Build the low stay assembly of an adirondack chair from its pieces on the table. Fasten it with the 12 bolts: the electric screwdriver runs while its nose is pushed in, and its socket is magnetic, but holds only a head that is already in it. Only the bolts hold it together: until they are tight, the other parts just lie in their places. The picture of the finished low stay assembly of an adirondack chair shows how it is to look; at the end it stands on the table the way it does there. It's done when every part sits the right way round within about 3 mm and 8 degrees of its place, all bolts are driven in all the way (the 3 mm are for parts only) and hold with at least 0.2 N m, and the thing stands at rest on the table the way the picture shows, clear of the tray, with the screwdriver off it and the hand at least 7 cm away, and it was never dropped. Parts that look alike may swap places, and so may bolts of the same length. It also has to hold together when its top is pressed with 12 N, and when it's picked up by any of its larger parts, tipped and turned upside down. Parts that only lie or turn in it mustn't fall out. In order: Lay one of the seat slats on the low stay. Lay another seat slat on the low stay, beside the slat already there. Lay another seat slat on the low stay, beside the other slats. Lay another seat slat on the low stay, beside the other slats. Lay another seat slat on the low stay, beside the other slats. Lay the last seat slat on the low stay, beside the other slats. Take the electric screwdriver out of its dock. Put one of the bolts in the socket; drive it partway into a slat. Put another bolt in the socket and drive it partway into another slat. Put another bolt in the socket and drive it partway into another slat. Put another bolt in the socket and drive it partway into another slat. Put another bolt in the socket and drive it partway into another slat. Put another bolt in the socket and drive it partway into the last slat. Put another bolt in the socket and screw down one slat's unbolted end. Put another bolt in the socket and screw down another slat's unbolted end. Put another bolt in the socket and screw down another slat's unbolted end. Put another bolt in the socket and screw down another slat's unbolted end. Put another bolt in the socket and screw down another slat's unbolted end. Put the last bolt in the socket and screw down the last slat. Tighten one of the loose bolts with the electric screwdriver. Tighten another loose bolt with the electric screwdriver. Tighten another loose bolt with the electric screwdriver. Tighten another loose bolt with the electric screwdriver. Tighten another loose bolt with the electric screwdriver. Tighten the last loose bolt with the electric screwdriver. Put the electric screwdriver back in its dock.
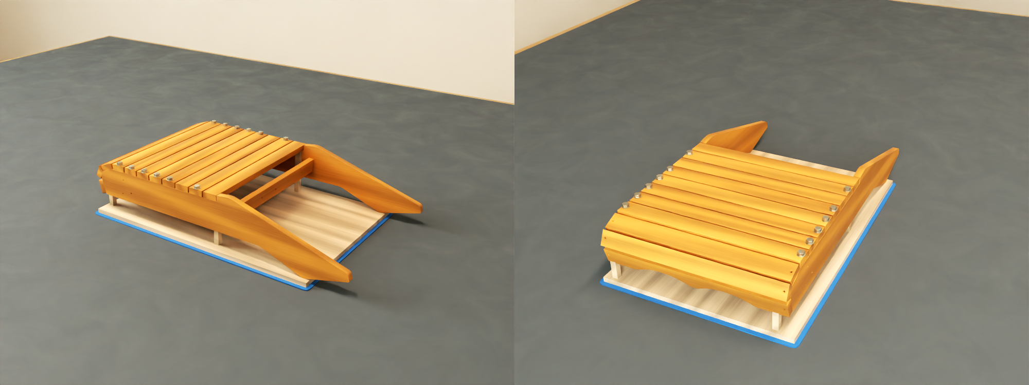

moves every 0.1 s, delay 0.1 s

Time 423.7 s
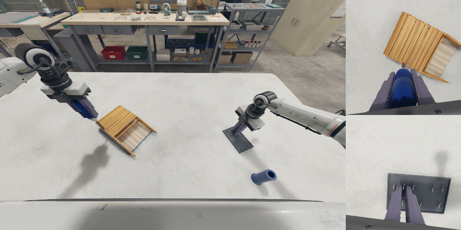C552 R591648333495600498532499405010e620558267 L406604329501600501600499500037e373548261 E500552

hold
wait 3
Re498509496
hold
hold
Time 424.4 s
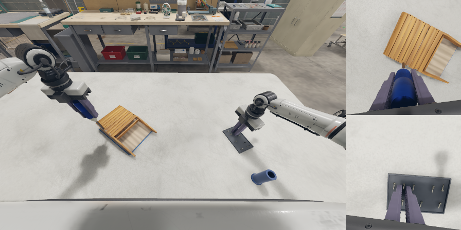C552 R591649333495600498532499405010e620560267 L406604329501600501600499500037e373548261 E500552

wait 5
R500502500500500500491
hold
hold
hold
hold
